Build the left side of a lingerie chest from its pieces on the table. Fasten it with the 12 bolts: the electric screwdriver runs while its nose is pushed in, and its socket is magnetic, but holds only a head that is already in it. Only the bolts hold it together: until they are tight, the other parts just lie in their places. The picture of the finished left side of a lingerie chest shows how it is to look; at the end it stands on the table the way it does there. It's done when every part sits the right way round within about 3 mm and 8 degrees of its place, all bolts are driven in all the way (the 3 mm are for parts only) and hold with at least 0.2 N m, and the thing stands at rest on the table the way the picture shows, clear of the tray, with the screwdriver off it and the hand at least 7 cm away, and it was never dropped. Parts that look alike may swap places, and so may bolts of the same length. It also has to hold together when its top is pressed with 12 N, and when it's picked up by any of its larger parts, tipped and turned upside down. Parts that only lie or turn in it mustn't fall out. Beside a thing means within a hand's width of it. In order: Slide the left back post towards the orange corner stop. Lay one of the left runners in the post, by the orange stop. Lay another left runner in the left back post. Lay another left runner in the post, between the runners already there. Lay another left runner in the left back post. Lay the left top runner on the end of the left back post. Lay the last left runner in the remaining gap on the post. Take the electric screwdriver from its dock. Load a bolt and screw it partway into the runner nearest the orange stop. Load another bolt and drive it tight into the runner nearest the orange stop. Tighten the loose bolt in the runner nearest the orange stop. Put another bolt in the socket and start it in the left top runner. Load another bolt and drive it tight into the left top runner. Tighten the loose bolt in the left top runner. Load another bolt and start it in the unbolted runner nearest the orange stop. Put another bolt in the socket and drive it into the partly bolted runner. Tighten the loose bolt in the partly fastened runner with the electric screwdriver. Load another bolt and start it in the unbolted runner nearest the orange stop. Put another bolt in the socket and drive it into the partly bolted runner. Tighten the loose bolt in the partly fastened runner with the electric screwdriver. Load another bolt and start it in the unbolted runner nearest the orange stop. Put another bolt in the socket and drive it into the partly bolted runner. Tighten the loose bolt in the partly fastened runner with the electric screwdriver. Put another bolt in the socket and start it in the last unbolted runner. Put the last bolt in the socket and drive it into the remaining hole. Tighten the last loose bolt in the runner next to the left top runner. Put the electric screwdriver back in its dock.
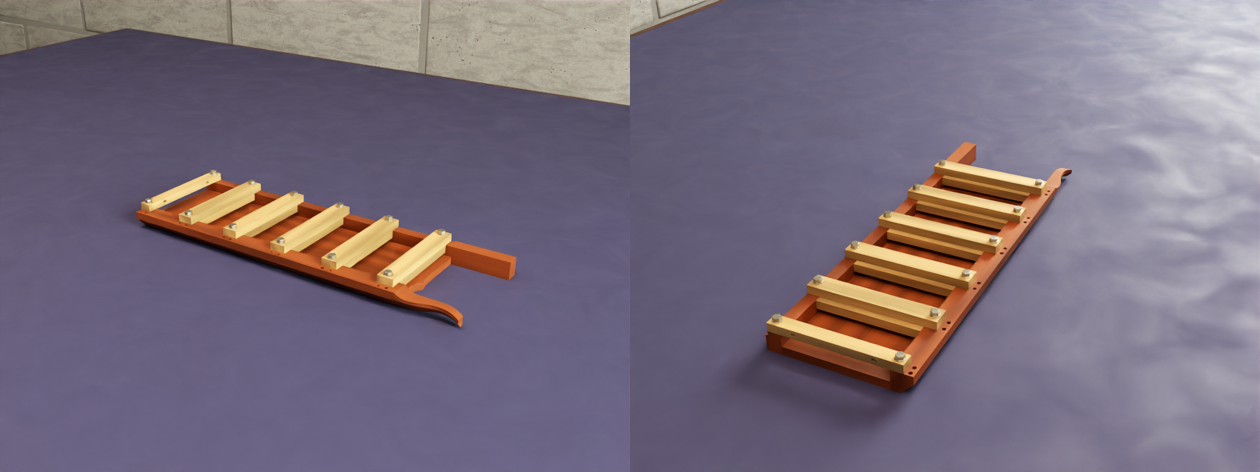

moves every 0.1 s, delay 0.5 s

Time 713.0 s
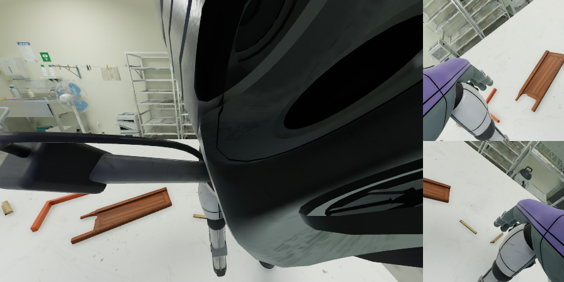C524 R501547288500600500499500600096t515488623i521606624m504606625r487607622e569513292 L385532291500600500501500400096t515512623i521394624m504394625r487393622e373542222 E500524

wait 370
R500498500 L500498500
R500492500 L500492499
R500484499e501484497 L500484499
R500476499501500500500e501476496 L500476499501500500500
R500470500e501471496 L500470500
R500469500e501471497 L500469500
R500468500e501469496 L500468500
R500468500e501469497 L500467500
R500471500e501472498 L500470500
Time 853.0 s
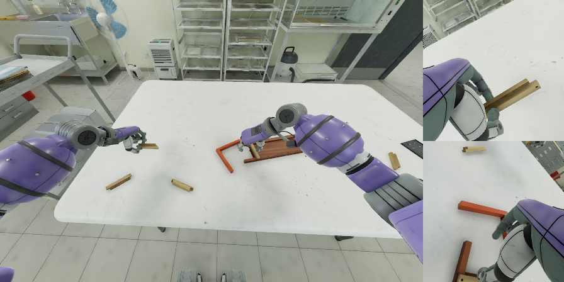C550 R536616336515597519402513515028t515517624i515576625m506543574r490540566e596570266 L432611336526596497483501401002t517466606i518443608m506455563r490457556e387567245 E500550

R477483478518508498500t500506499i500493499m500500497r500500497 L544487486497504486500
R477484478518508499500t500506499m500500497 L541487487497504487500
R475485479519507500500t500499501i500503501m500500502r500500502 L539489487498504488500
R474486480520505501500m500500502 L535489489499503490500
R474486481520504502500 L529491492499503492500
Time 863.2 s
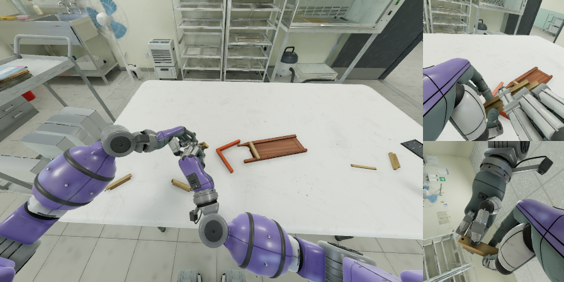C550 R487586318517515597435427523005t515532624i516560626m507544566r490541558e569598244 L484594320569570481469504405002t517466606i518443608m506455563r490457556e399580249 E500550

hold
hold
hold
hold
hold
hold
hold
Rt502513496
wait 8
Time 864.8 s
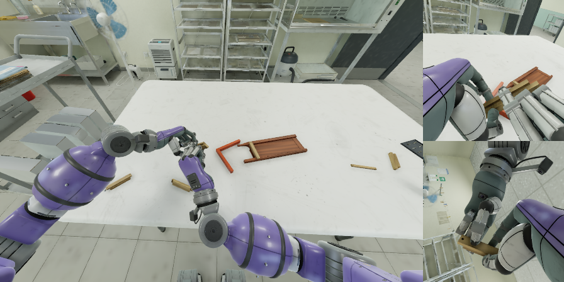C550 R487586318517515597435427523006t516532624i516560626m507545563r490543556e569598244 L484594320569570481469504405002t517466606i518443608m506455563r490457556e399580249 E500550

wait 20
Lt501496498
Lt501498499i501503498
Lt500501500i500499500
hold
Lt500502500i500498500
Lt500503501i500498500
Lt500504501i499496500
Rt501512497 Lt500509501i499490500m500501505r500502504
Lt499510500i498489499m500502507r500501505
Lt500507500m500502508r500501505
Lt500502499i499496500m500500506r500501506
Lm500499504
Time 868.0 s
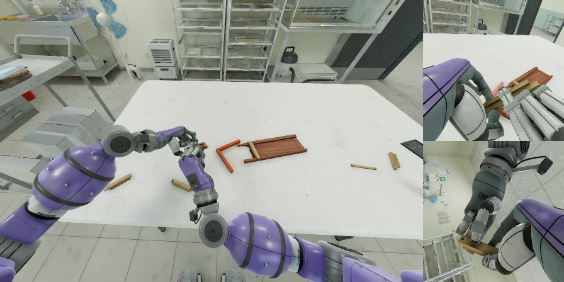C550 R487586318517515597435427522006t516532624i516560626m507545563r490543556e569598244 L484594320569570481469504405007t517470607i518439608m506455563r490457556e399580249 E500550

Lm500499503r500501504
L497498501
L493494502
R500499496499501502500 L488488503
R499497488498503504500 L485483503500501500500i500501500
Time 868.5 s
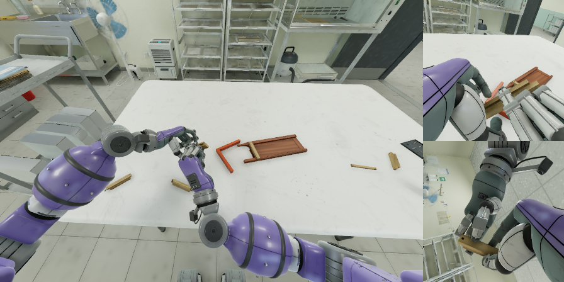C550 R487586318517515597435427523006t516532625i516560626m507545563r490543556e569598244 L484594320569570481469504405021t517478607i517428608m506457572r490459564e399580249 E500550

R500497485498505507500 L482480504500501501500t500499500
R505500488497509510500 L479481505500500502500t500496499i500504499m500500499r500500499
R512502494496511513500 L477492501501501506500t500493499i501506498m500500497r500500497
R518503499495512514500 L476509493502502512500t500493499i501506498
R522503503495513515500e492503492 L479526485502502516500t501495499i501505499m500500497r500500497
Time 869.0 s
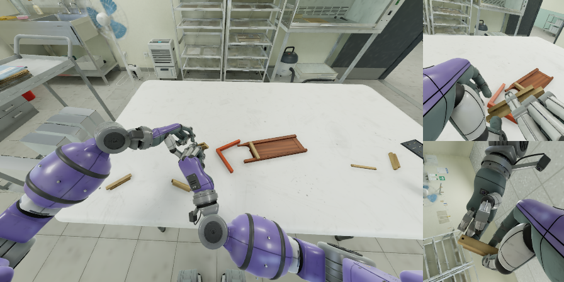C550 R487586315518517597438426525006t516532625i516560626m507545563r490543556e567599242 L480590321569570480469504405020t517478606i517428608m506456574r490459565e396577249 E500550

R524504505496513515500 L485537480502502517500t500503501i499497502m500500503r500501503
R525505507496512514500 L491544479501503516500i499496502
R527506510495512514500 L495547480501503516500
R529507512494513515500 L496548481501503516500
R529507513495513515500 L495545484501503515500
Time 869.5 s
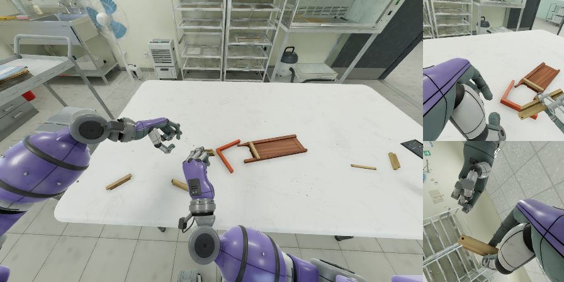C550 R495587313531529591461417540006t516532625i516560626m507545563r490543556e562602235 L468591319557580481467501406010t517471605i518435606m506456571r490459563e390570247 E500550

R530507514495513514500 L496542487501502514500
R530508515495512514500 L498536492501502512500
R531509517494512514500e497500504 L500530495501502509500
R532509519495512514500 L500524498500501505500
R534509520495513515500 L500517499500500503500
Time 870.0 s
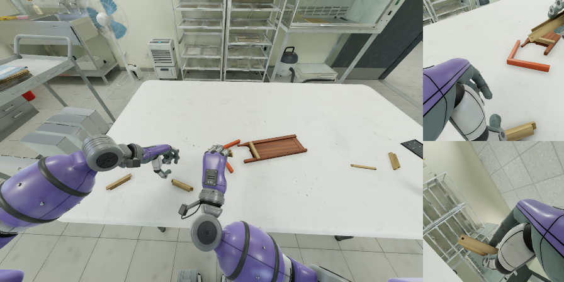C550 R508591317539544581491415551006t516532625i516560626m507545563r490543556e560602233 L464612310534592480463494407016t517475606i517431608m506456574r490460566e389571241 E500550

R534510518494513515500e499499509
R533510517494512514500e505497518
R532509519495512513500
R532510520494513514500e500497516
R531510519494513514500
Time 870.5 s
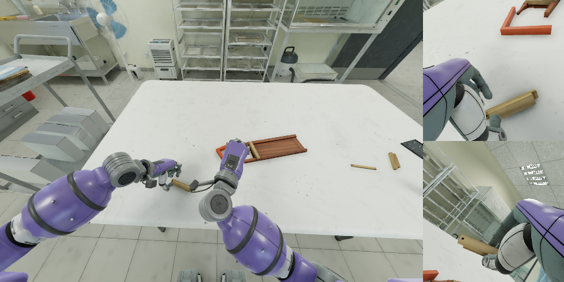C550 R524596325541562567524422557006t516532625i516560626m507545563r490543556e558603233 L462629307518596481462489408016t517475606i517431608m506456574r490460566e392576240 E500550

R531510518494512514500e502495517
R531512517494512514500e507494520
R531511517495513514500
R530511517495513514500
R529511516494512514500t501513496
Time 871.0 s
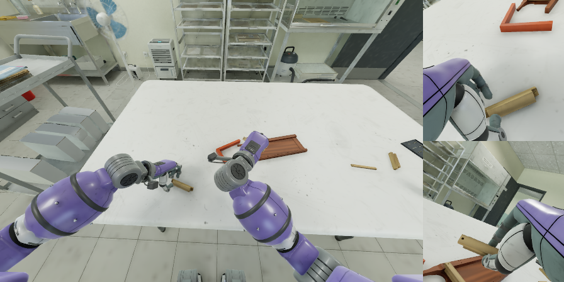C550 R543602335536579549558440555006t516532625i516560626m507545563r490543556e558601242 L462629307518597481462489408016t517475606i517431608m506456574r490460566e393577239 E500550

R528512514494512513500e498493518
R527514513494513514500
R525516513494513514500
R522517511495512513500
R519516510495511512500
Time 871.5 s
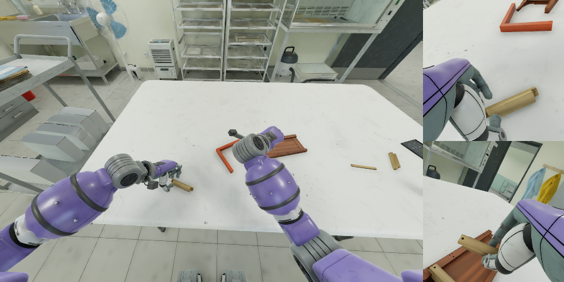C550 R558609343523591534582463544006t516532625i516560626m507545563r490543556e558599251 L462629307518597481462489408016t517475606i517431608m506456574r490460566e393577239 E500550

R513515507495510510500
R508514505496509509500t501512497
R504514502498506506500e502496507
R502515501499503503500e509498502
R501513500
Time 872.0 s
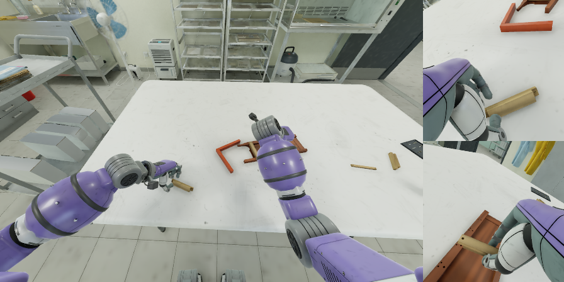C550 R570618349506598521596488527005t516532625i516560626m507545563r490543556e556595260 L462629307518597481462489408016t517475606i517431608m506456574r490460566e393577239 E500550

hold
hold
hold
hold
hold
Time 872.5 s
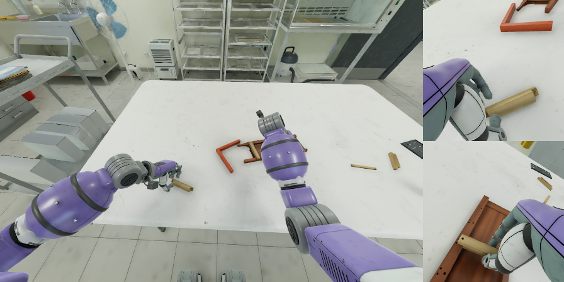C550 R572626350499599516598498518006t516532625i516560626m507545563r490543556e558593264 L463629307518597481462489408016t517475606i517431608m506456574r490460566e393577239 E500550

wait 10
R501500500
R503500499498500500500
R504500499
R503499500498500500500
hold
hold
hold
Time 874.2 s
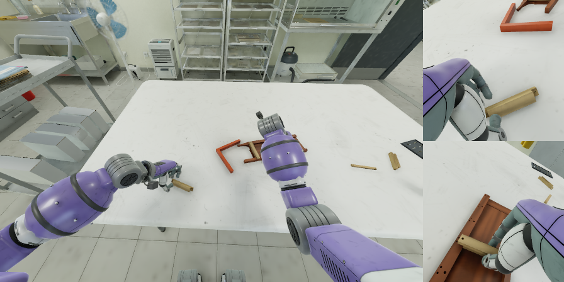C550 R572626350499599516598498518006t516532625i516560626m507545563r490543556e557593263 L462629307518597481462489408016t517475606i517431608m506456574r490460566e393577239 E500550

R500500500
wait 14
R500501500
R500502500
R500504499
R500504499
R499503501
R499502503
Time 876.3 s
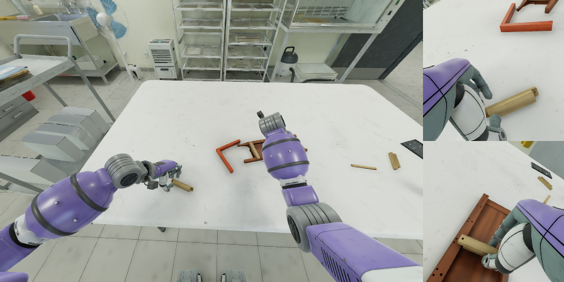C550 R573626350499599514598499518006t516532625i516560626m507545563r490543556e558592264 L462629307518597481462489408016t517475606i517431608m506456574r490460566e393577239 E500550

R500502503503500500500t502513496e505500498
R500503500506500501500
R501503499507500501500i501490497e511504489
R500504499507500502500t500510497
R500503500506500501500i502489496
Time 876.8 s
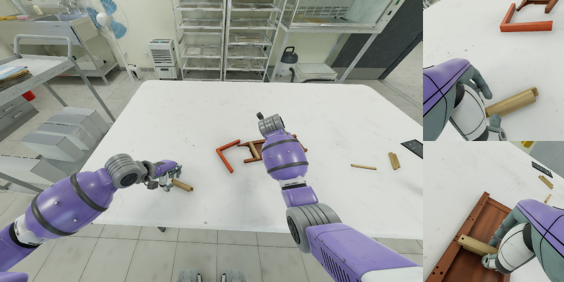C550 R573627350499599514598499518006t516532625i516560626m507545563r490543556e558592264 L462629307518597481462489408016t517475606i517431608m506456574r490460566e393577239 E500550

R500503499e505502494
Rt501511497
hold
R500501500500500501500
hold
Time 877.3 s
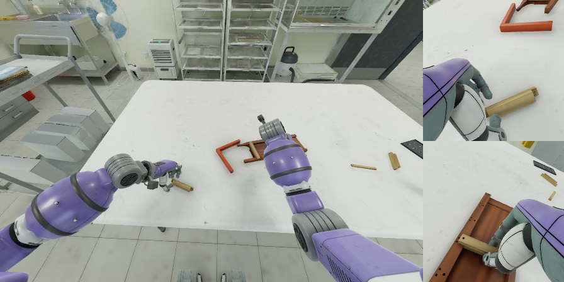C550 R573629351497597525598498518001t516535624i516557625m507545563r490543556e561594260 L462629307518597481462489408016t517475606i517431608m506456574r490460566e393577239 E500550

hold
hold
hold
hold
hold
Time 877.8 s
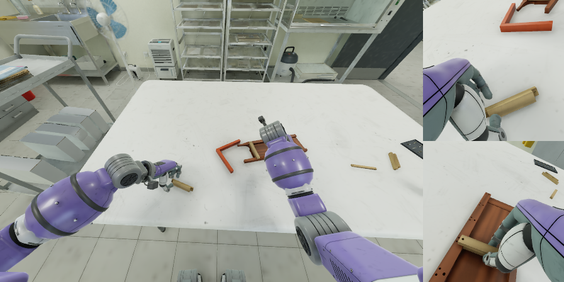C550 R573629351496597526598499518000t516536624i517557625m507545563r490543556e562594259 L462629307518597481462489408016t517475606i517431608m506456574r490460566e393577239 E500550

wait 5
Ri501490497
hold
hold
R500500500i502489496
R500499500
R499499500500502500500
hold
R500500500
R500501500
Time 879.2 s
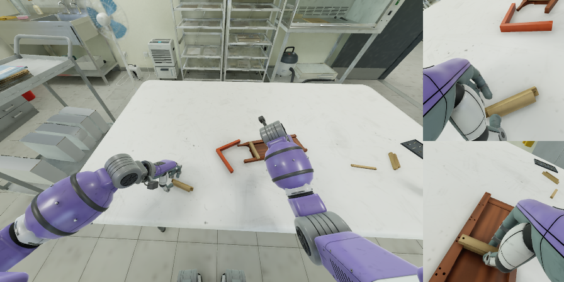C550 R573629351496597525598499518000t516536624i516558626m507545563r490543556e562594259 L462629307518597481462489408016t517475606i517431608m506456574r490460566e393577239 E500550

hold
Rt502511496
hold
hold
hold
hold
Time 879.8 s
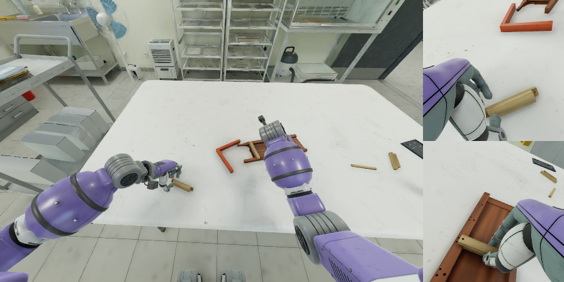C550 R573629350497597526599499516000t516536624i516557625m507545563r490543556e562594260 L463629307518597481462489408016t517475606i517431608m506456574r490460566e393577239 E500550

hold
hold
hold
hold
hold
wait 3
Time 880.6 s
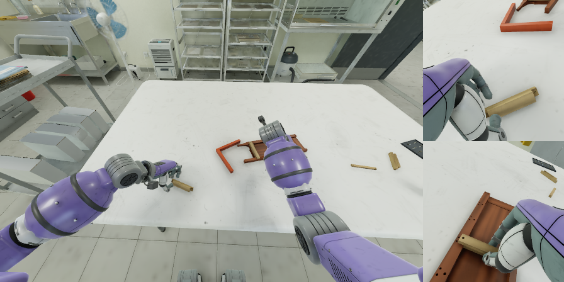C550 R573629350497597525599499517000t516536624i516557625m507545563r490543556e562594260 L462629307518597481462489408016t517475606i517431608m506456574r490460566e393577239 E500550

Rt501510497i501490497
Rt500505499i500495499
R501500500t500499500i501500500
Ri500501500
Rt500498500i500502500
R500500500t500498500i499502500
Rt500497500i500503500
Rt500495500i500506499m500499505r500499504
Rt499496500i499505499m500499506r500498506
Ri499503500m499500506r500498508
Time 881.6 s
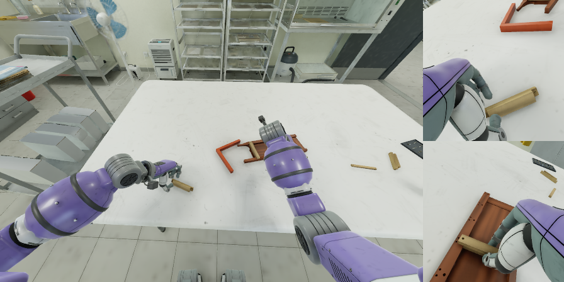C550 R573629350497597526599499517003t516534624i516559626m507545563r490543556e562594260 L462629307518597481462489408016t517475606i517431608m506456574r490460566e393577239 E500550

Rt499497500i499501500m499500506
Rt499495500i500502500m500500502r500500504
Rt499495500i500502500m500500502
Rt499495500m500500502
Rr500500501
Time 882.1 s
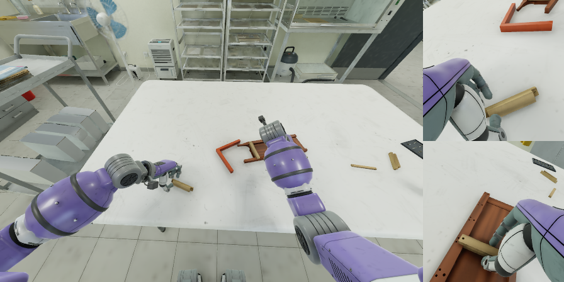C550 R573629350497597525599499517010t516529624i515565625m507544568r490541562e562594260 L462629307518597481462489408016t517475606i517431608m506456574r490460566e393577239 E500550

Rt500498501m500500502
Rm500500502
hold
hold
Rt501500500
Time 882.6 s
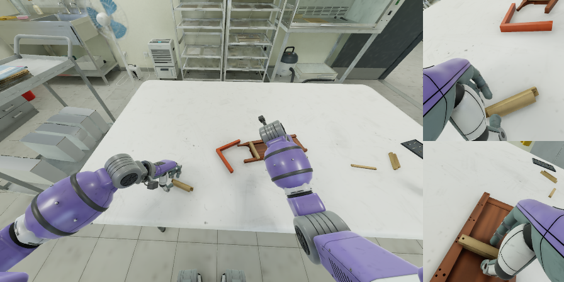C550 R573629350497597526599499517017t515524624i515568625m506544573r490540566e562594260 L462629307518597481462489408016t517475606i517431608m506456574r490460566e393577239 E500550

hold
hold
hold
hold
Rt500501500
hold
hold
R500500500
Rt501501500
hold
Rt501501500
Rt500501500
hold
Rt499500500
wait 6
L500501500
L500505500
L501509500500501499500
L501510499
L500508499
L499506500
L499504500
L500503500
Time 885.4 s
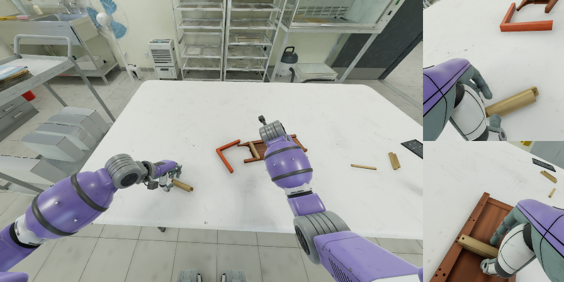C550 R573629350497597526599499517015t515525625i515568625m506544574r490540566e562594260 L463631307518597481462489408016t517475606i517431608m506456574r490460566e393578239 E500550

hold
hold
hold
hold
Lt501497500i501504500
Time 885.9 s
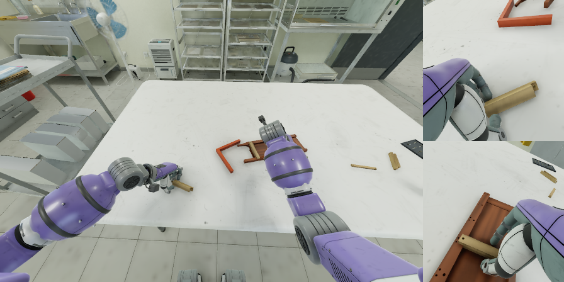C550 R573629350497597525599499517015t515525625i515568625m506544574r490540566e562594260 L462634307518596481461489409016t517475606i517431608m506456574r490460566e394578239 E500550

Lt501495500i501505500
Li501505500
Li500505500
Lt500498500i500505500
Rt500499499 Li500505500
Lt500497500i501505500
Rt500500499 Lt500497500
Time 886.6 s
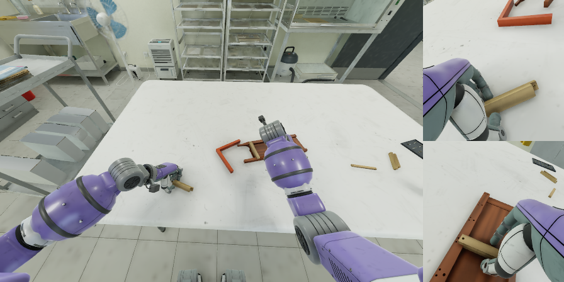C550 R573629350497597525599499517015t515525625i515568625m506544574r490540566e562594260 L463634307518596481461489409011t517472607i518435608m506456574r490460566e394578238 E500550

Rt500501500 Lt500499499i500502499
Lt500497497i500503497m500500498r500499498
Lt501495496i501505496m500500497r500500497
Lm500500497
Lt501495498i501505499m500500497r500500497
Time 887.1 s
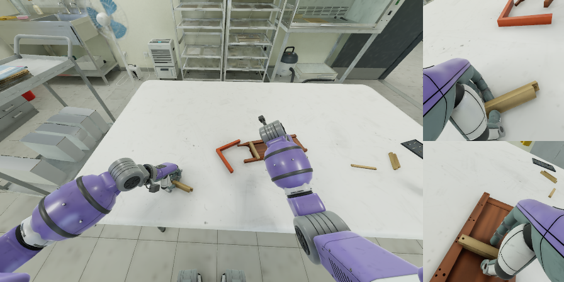C550 R573629350497597525599499517016t515525624i515568625m506544574r490540566e562594260 L463634307518596481461489409005t518469607i518442609m506456574r490460566e394578238 E500550

L500499500t500495498m500500497r500500497
L500498500m500500497
L499497500m500500497r500500497
L499496500i501506497m500500497
L499494500m500500497r500499497
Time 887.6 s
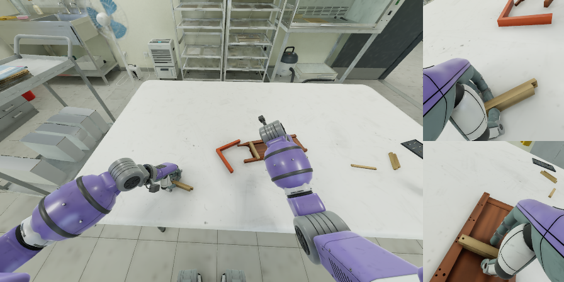C550 R573629350497597525599499517015t515526624i515568625m506544574r490540566e562594260 L463634307518596481461489409002t518467606i519443607m506456571r490460563e394578238 E500550

L500493500m500500497
L500491500m500500497r500499498
L501490500m500499498r500499499
L500493500r500499499
Lm500499499r500499499
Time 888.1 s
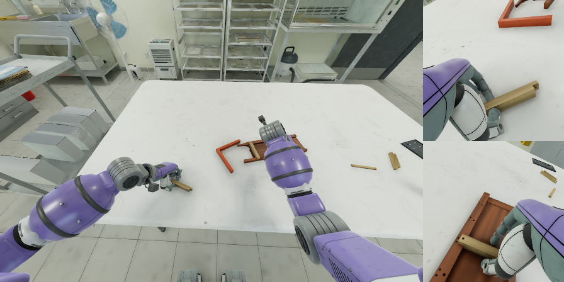C550 R573629350497597526599499517015t515526624i515568625m506544574r490540566e562594260 L462633307518596481461489409002t518467606i519443608m507456566r490460559e394578238 E500550

Lr500499499
hold
hold
hold
hold
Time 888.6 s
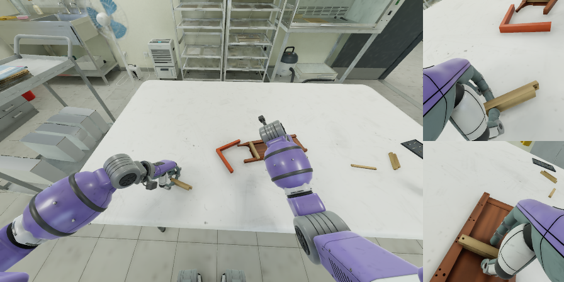C550 R573629350497597525599499517015t515526624i515568625m506544574r490540566e562594260 L462629307518596481461489409002t518467606i519443608m507455563r490458556e392577239 E500550

hold
hold
hold
hold
hold
hold
hold
hold
hold
hold
hold
Lt501495497
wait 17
Li500505498
hold
hold
hold
hold
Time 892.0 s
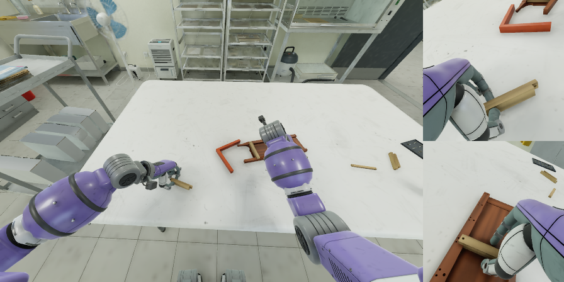C550 R573629350497597525599499517015t515526624i515568625m506544574r490540566e562594260 L462629307518596481461489409002t518467606i519443608m507455563r490457556e392577239 E500550

R499499500 L501493500501500500500
R499496500 L501483501503501500500
R499492500 L504474502507504498500
R500489500 L508469503511507497500
R500485500 L514469504514508496500
R500482499t500499500i500501500 L519473507515508495500
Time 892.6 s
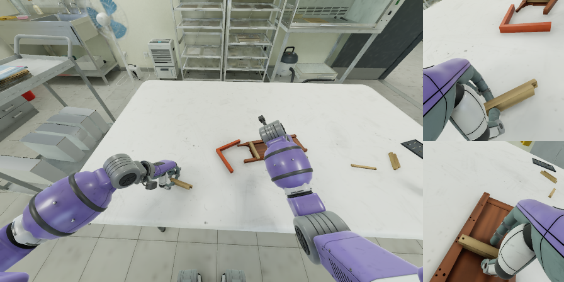C550 R573629350497597525599499517015t515526624i515568625m506544574r490540566e562594260 L462629307518596481461489409002t518467606i518443608m507455563r490457556e392577239 E500550

R498484498502498501500 L523478508516509495500
R496491496504495502500 L524482510517509495500
R493495494507492504500 L525484510517509495500t500495497
R491495492509489506500 L527483510516509495500
R489494490510487507500 L527483510516509495500
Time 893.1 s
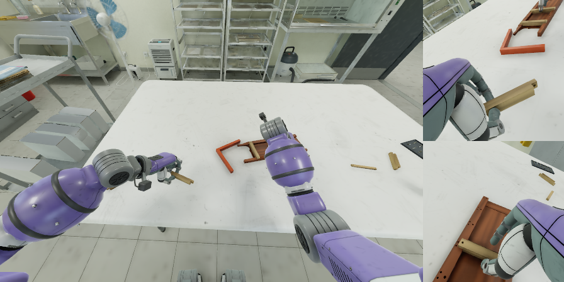C550 R573623350497597526599499517015t515526624i515568625m506544574r490540566e562593261 L467615309521598496452507412002t518467606i518443608m507455562r490457556e390574239 E500550

R488495489511486508500 L528485511517509495500
R488495489511486508500 L527486511516509495500
R489494489511485507500e517503469 L527485511515509495500
R488493488510485507500 L525485511514508495500
R489493488510484507500 L524486511512506496500i501506497
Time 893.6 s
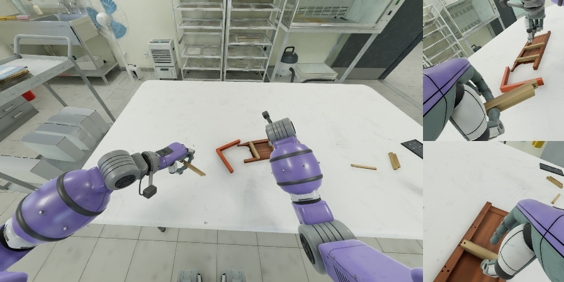C550 R569618348487593535596503529016t515525624i515569625m506544574r490540566e566597251 L480605315531593520441535427002t518466606i518443608m507455562r490457556e395578241 E500550

R489493489510484507500 L520487510509505497500
R489494489510484506500 L517488507507504498500
R488493489509483505500 L510492505505502498500
R487492488509483505500 L504496502502501499500
R486491487508483505500e528485483
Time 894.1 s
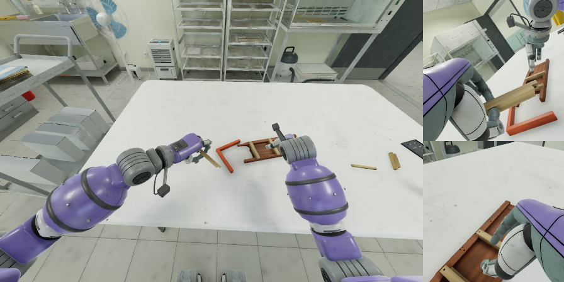C550 R562615342465582545584507554016t515525624i515569625m506544574r490540566e573599235 L495597322543582538435557450002t518466606i518443608m507455562r490457556e401582247 E500550

R484490487507482504500 L500500500
R482487488505481503500
R481485488504481502500
R477482489501481501500
R473481491497481499500
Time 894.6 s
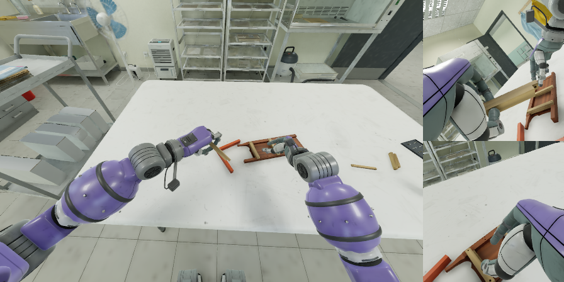C550 R555611337446572544566503575016t515525624i515569625m506544574r490540566e581596226 L501593325547577543435563458002t518466606i518443608m507455562r490457556e403583251 E500550

R471479494492483498500
R470476495488486497500
R472476496484490496500
R475478497482493495500
R479481498481496496500
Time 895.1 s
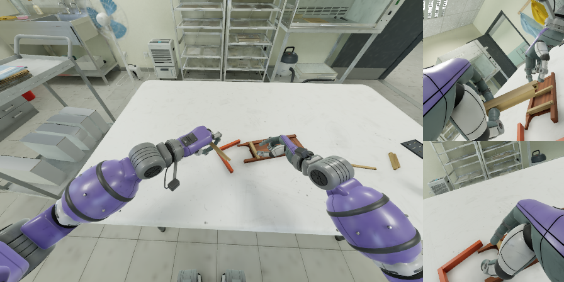C550 R543603330430566527535499594016t515525624i515569625m506544574r490540566e598584226 L501593325547577543435563458002t518466606i518443608m507455562r490457556e403583251 E500550

R482483499481498496500
R484486500480500496500
R484489501480501497500
R484492502481502498500
R485494502481503498500
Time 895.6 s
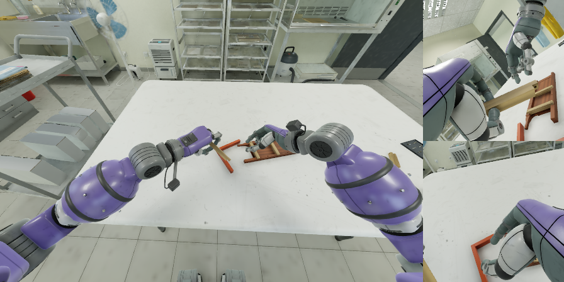C550 R530593326431572499518519597016t515525624i515569625m506544574r490540566e599580244 L501593325547577543435563458002t518466606i518443608m507455562r490457556e403583251 E500550

R487497500482504498500e484491526
R488500499482504498500e490488522
R489502498484504499500e495486518
R491503497487504499500e498487513
R492505496490504499500
